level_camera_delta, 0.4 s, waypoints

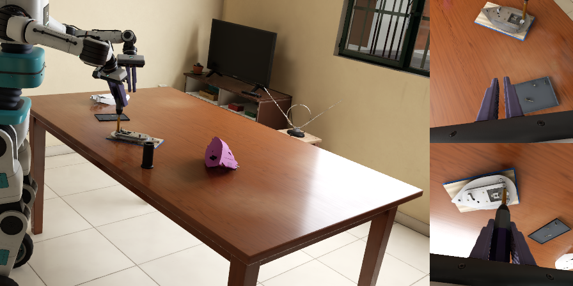R -328 569 2076, 25 89 38, -83 -1 56, 29. L -325 576 2345, 18 85 -49, -94 0 -35, 11. Base. Camera 726, 4 32 95, 99 -12 0

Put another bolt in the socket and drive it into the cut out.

R500500499500500500490 L500500500 B500500500
